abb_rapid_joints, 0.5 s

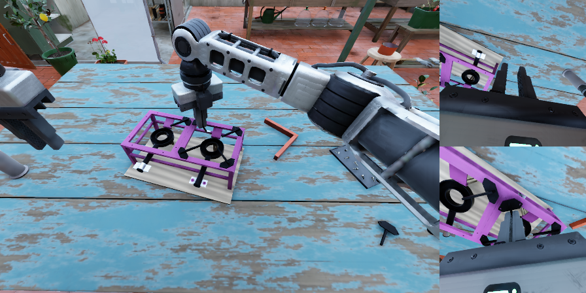R joints 79 -2 -74 64 73 -99 -147, 490 51 123, 0 0 -100, 49 -87 0, 2. L joints 100 78 -82 126 102 -103 49, 329 309 224, 0 0 -100, 0 100 0, 20. Torso joints 353. Base. Head 0 50. Camera 117 0 461, 64 0 -77, 0 -100 0
T_ROB_R: MoveAbsJ [78.6,-1.6,-74.3,64.0,72.9,-98.9,-146.7], vmax, fine, tool0;
T_ROB_R: g_MoveTo 2.1;
T_ROB_L: MoveAbsJ [99.6,77.8,-81.7,125.6,102.0,-103.1,49.4], vmax, fine, tool0;
T_ROB_L: g_MoveTo 20.1;
Set_torso [352.6];
Set_base [0.0,0.0,0.0];
Set_head [-0.1,49.9];

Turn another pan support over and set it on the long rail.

T_ROB_R: MoveAbsJ [77.8,-1.9,-74.8,63.1,72.3,-97.8,-147.2], vmax, fine, tool0;
T_ROB_R: g_MoveTo 0.1;
Set_base [-0.1,0.0,0.0];
